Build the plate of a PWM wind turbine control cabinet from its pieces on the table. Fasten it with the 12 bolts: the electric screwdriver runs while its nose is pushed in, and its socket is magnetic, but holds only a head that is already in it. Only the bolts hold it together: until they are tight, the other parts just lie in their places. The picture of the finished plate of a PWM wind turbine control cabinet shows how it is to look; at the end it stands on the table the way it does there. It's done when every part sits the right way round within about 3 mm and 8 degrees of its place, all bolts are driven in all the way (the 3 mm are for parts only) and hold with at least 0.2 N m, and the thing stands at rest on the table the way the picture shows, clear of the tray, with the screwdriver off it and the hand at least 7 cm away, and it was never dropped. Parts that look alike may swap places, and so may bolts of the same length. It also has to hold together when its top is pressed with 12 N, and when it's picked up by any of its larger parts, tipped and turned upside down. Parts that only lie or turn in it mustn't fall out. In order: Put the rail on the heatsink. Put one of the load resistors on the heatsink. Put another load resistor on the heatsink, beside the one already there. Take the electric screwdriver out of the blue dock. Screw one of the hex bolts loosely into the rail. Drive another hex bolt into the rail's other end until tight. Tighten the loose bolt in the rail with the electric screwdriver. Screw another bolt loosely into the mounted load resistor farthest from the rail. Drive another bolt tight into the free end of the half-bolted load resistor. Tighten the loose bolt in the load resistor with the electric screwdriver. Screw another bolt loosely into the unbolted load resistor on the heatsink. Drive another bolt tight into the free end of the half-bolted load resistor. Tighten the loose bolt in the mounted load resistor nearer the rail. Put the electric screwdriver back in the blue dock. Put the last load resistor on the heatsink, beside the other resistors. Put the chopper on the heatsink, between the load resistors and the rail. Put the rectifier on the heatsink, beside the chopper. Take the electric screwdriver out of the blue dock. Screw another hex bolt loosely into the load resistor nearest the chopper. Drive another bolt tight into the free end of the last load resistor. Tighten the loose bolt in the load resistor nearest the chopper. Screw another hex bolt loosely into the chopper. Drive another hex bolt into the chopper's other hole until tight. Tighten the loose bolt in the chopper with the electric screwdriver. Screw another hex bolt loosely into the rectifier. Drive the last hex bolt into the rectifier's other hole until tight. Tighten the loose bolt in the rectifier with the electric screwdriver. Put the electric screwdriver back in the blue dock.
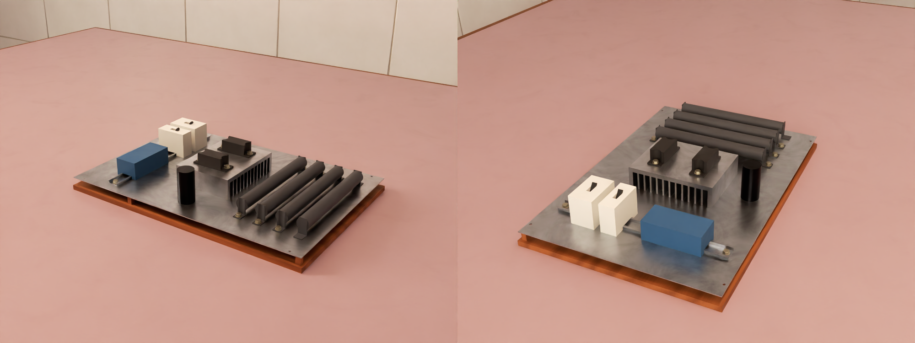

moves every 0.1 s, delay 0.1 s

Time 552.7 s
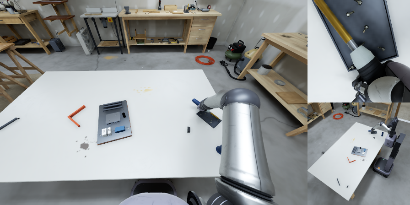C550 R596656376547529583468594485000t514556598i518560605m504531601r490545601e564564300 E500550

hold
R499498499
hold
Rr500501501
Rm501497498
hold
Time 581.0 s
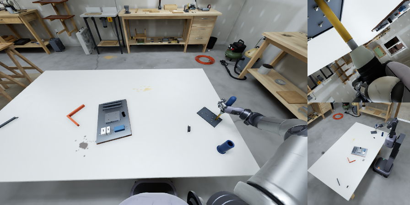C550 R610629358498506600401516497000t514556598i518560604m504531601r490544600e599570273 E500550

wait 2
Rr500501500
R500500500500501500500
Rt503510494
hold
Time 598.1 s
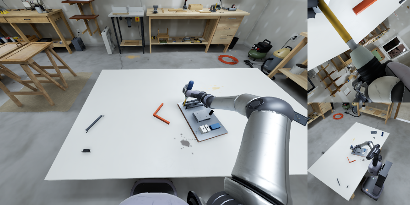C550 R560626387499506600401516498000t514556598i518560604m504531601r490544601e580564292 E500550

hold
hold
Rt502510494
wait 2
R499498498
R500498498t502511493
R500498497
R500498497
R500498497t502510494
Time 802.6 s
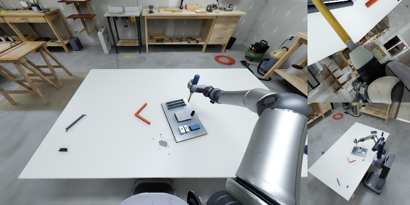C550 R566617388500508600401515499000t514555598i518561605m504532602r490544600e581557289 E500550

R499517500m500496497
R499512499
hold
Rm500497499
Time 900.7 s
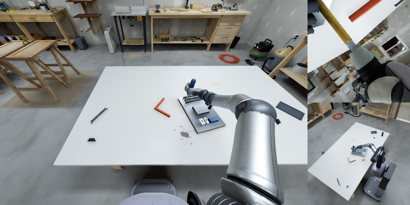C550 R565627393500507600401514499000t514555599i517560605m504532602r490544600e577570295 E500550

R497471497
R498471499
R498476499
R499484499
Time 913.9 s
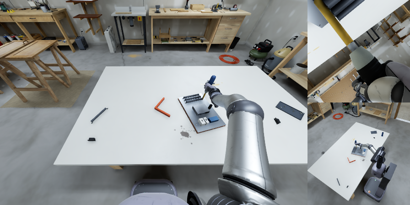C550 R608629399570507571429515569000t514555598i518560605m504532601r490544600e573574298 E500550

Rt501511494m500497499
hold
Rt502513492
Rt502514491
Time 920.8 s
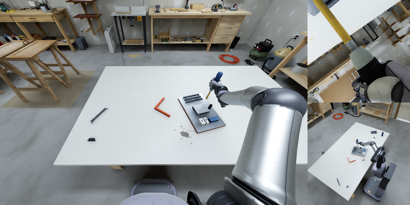C550 R608616389571506571429515569000t514555598i517560605m504532602r490544600e577555291 E500550

R499498498t501512493
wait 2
Rt501513492
hold
B499497500
B497492500
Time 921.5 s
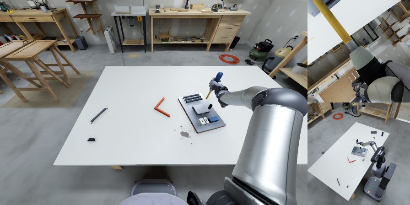C550 R608616389571506571429515569000t514555598i517560605m504532602r490544600e577555291 E500550

Rt501512493m501495497 B494485500
B492478500
B490471500
Rt501513492 B487465501
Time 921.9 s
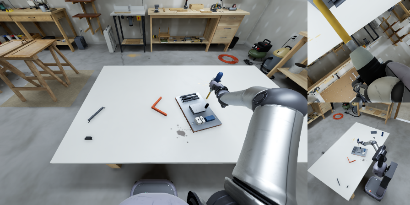C550 R609615389571506570430515569000t514554599i517560605m504532602r490544600e576555291 E500550

Rm501495497 B485460501
B483455500
B481450500
B480445501
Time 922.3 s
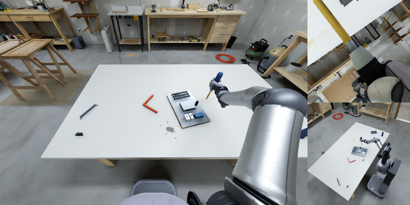C550 R609616389571506570430515569000t513555598i517560605m504532601r490544600e575555292 E500550

B479441501
Rt502512493 B477438500
B476436500
B476434501
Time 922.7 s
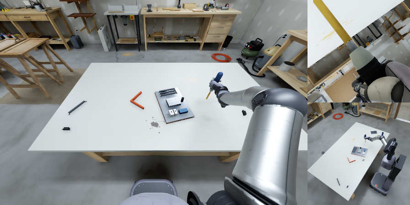C550 R609616389571507571429515569000t513554598i517560605m504532601r490544600e574555292 E500550

Rt502513492 B475433501
Rm501496498 B475432500
B475432500
B476434501
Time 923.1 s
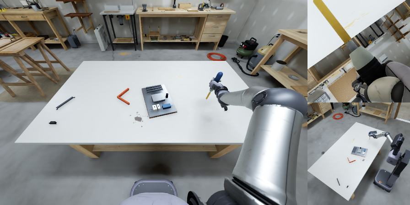C550 R609616389571506571429515569000t514555598i517560605m504532602r490544600e573555292 E500550

Rm501495497 B476436501
B477438501
B478441500
B480445500
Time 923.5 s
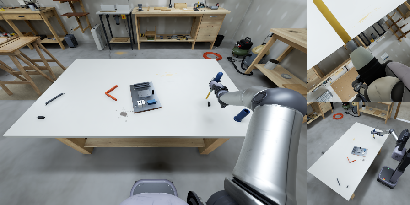C550 R608616389571506571429515569000t514555598i517560605m504532602r490544600e574555292 E500550

B481449500
B483454501
B485459501
B487465500
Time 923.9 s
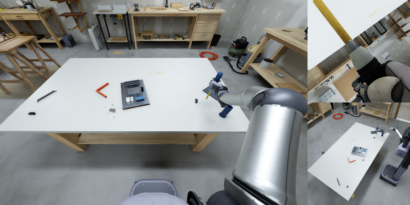C550 R608616389571507571429515569000t514555598i517560605m504532602r490544600e574555292 E500550

B489471500
B492477500
B495484500
B497491500
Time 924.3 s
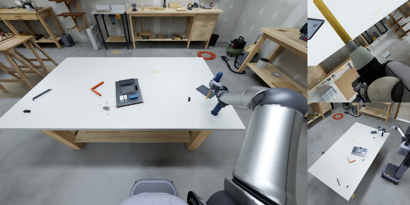C550 R608616389571506571429515569000t514555598i517560605m504532602r490544600e575555292 E500550

hold
hold
hold
Rm501496498
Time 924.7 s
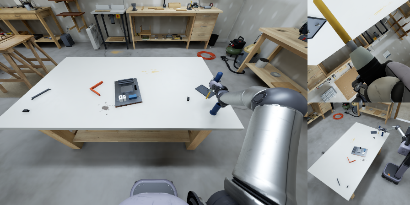C550 R608615389571506571429515569000t514555598i517560605m504532602r490544600e577555291 E500550

hold
hold
Rm501495497
Rt503512493
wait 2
Rt502513492m501496497
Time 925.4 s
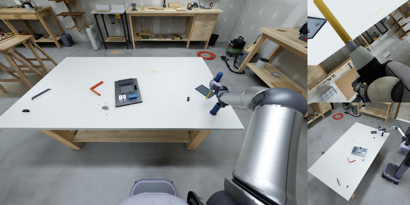C550 R608616389571506571429515569000t514555598i517560605m504531601r490544600e577555291 E500550

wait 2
Rm500497498
Rm500497499
R499498498
R499497495
R500497486500499500500
R500496475500497500500
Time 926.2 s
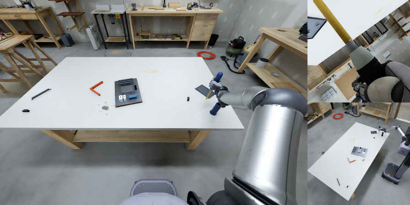C550 R608616388571507571429515569000t514555598i517560605m504532602r490544600e577555291 E500550

R500495459500496500500
R500494446500495501500
R501493436500494501500
R502493432500493501500e525475457
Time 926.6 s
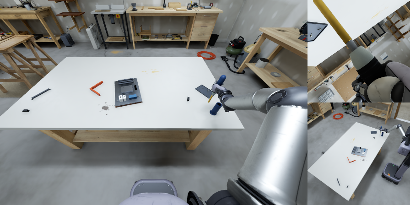C550 R609615378568506573427516567000t514555598i517560605m504533602r490544600e581549285 E500550

R502494431500493501500
R501494431500493501500
R501495431500493501500
R502494431500493501500
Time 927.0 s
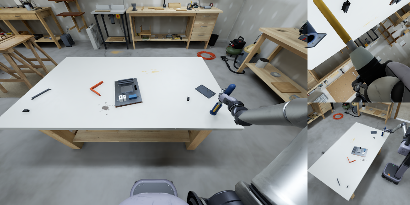C550 R610613357562507578422515561000t514555598i517560605m504533602r490544600e588541272 E500550

R505491436500493501500e498480477
R509487444500493500500e488480491
R512481466500493500500t502512493e482483503
R513477491500493500500m501495497
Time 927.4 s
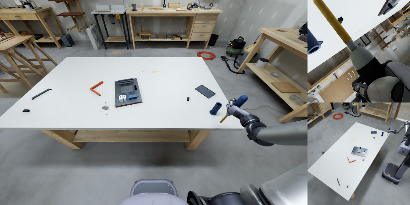C550 R611611337556507583417514554000t514555598i517560605m504533602r490544600e588534263 E500550

R512478520500493500500
R511483542500493500500t502513492
R508488557500493500500
R506491565500493501500
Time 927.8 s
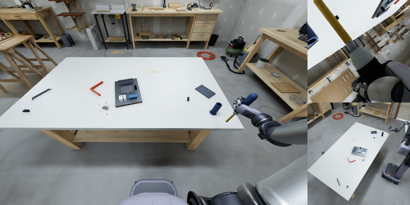C550 R615605339549507587413514548000t514554599i517560605m504532602r490544600e584532266 E500550

R504492567500493501500
R503492564500494501500
R503493555500495500500
R502494544500496500500
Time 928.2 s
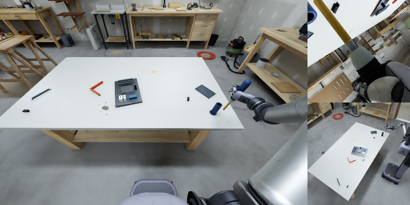C550 R617603360542507591410514541000t514555598i517560605m504532602r490544600e584540275 E500550

R500495528500497500500
R499496515
R498497506
hold
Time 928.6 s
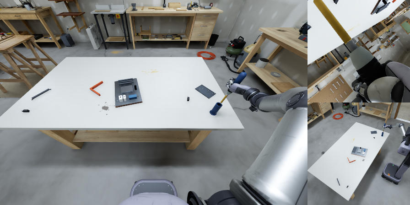C550 R618602371538507592408514537000t514555598i517560605m504532602r490544600e583546281 E500550

hold
hold
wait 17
R498500499
R498503498
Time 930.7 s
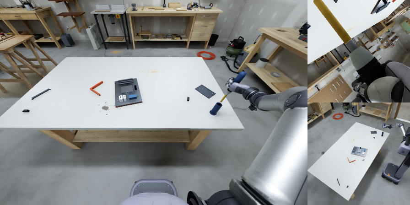C550 R618602372538507592408514537000t514555598i517560605m504532602r490544600e583546281 E500550

R498508498499500499500
R498514498
R498519499
R499523499
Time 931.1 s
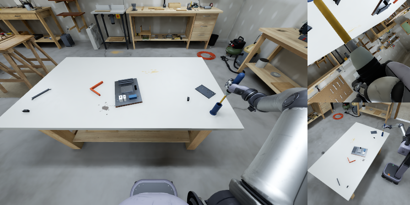C550 R617604372538507592408515537000t514555598i517560605m504532602r490544600e583547282 E500550

R499527498
R499529498
R499530497
R498530497
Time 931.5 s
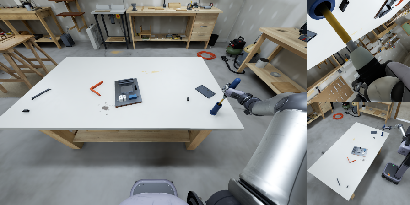C550 R617613372538507592408515537000t514555598i517560605m504532602r490544600e585553284 E500550

R497531498
R498528498
R499525498
R499520498
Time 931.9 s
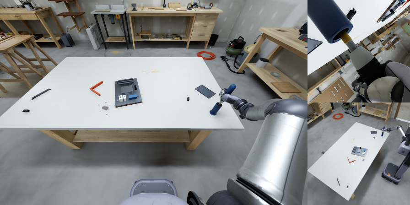C550 R617623371538507592408515537000t514555598i517560605m504532602r490544600e586560286 E500550

R499514499
R498509500
R499506500
R499505499
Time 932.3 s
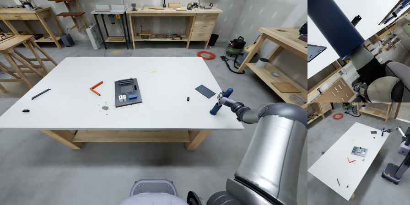C550 R617629371538507592408515537000t514555598i517560605m504532602r490544600e586565287 E500550

R499502499
hold
hold
R498499499t501507496i500496499m500498499
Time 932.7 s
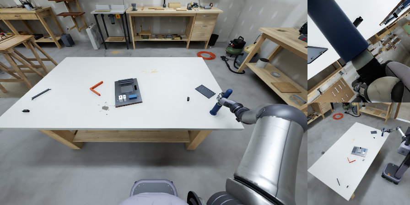C550 R617630372538507592408515537000t514555598i517560605m504532602r490544600e586567287 E500550

Rt500501500i500499500m500499500
Rt500499500i500501500m500501500r500501500
Rt500498500i500503500m500502500r500503500
Rt499497499i500504500m499504500r500505500
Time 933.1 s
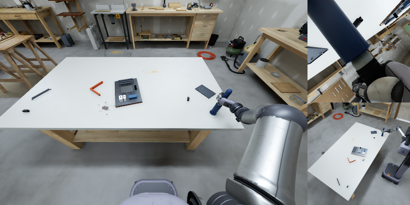C550 R617631372538507592408515537000t515553599i518561605m504533602r490544600e586567287 E500550

Rt498486502i500507500m499511501r500508501
Rt498470505i500517500m498530503r500513502
Rt499464505i500518500m499531503r499517502
Rt499471504i500511500m499520502
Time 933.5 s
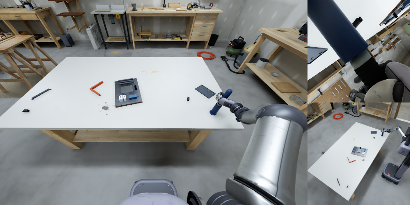C550 R617630372538507592408515537014t514535602i518574605m503551604r490555602e586567288 E500550

Rt499484501i500501500m501508500
Ri500495500m501502500r500503500
R499499499t500498500i500493500
Rt500491500i500503500m500509500r500509500
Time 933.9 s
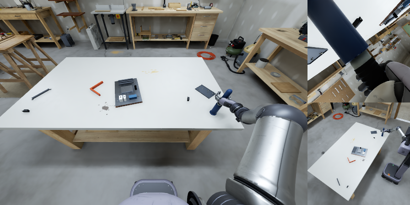C550 R617631372538507592408515537045t513514604i518577605m503565605r490565602e586566288 E500550

Rt500483500i500510500m500517500r500515500
Rt500478499i500511500m500521500r500522500
Rt500483499m500517500
Rt500490499i500504499m500509500r500510499
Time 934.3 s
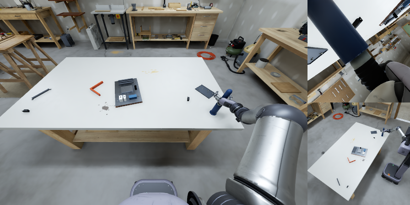C550 R617631372538507592408515537077t513496604i518586605m503584605r490584603e586566288 E500550

hold
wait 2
R499499498
R498499496
R495499489e505493494
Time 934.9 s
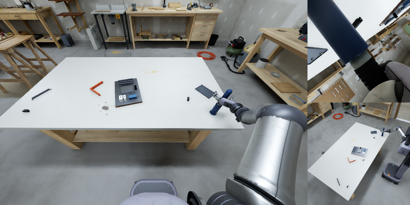C550 R617631372538507592408515537081t512489603i518589604m503589605r490590602e586566288 E500550

R491499479
R487499468
R485499460
R483499456
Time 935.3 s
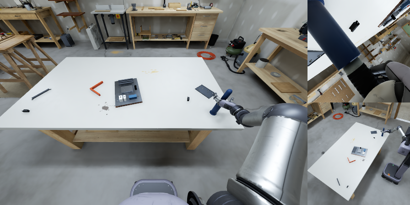C550 R615631366538507592408515537081t512489603i518589604m503589605r490590602e588563285 E500550

R481498456
R480498457
R481498458
R484498464
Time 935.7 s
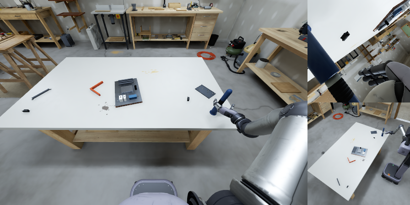C550 R610631353538507592408515537081t512489603i518589604m503589605r490590602e589555281 E500550

R488499475
R493499485
hold
R498499497
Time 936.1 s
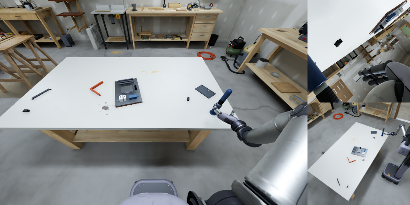C550 R606630344538507592408515537081t512489603i518589604m503589605r490590602e590551278 E500550

hold
hold
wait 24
B500501500
B501504500
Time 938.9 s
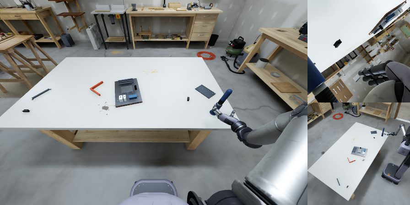C550 R605630343538507592408515537081t512489603i518589604m503589605r490590602e590551278 E500550

B501508500
B502513500
B503518500
B504523500
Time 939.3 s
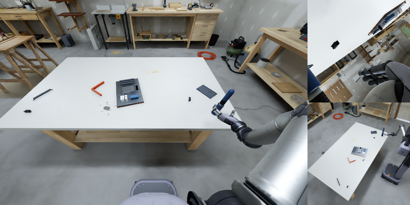C550 R605630343538507592408515537081t512489603i518589604m503589605r490590602e590551278 E500550

B504527500
B504531500
B505536500
B506540500
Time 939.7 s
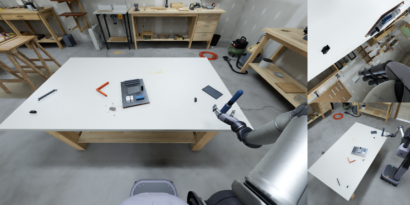C550 R605630343538507592408515537081t512489603i518589604m503589605r490590602e591551278 E500550

B507543500
B508547500
B508551499
B508554499
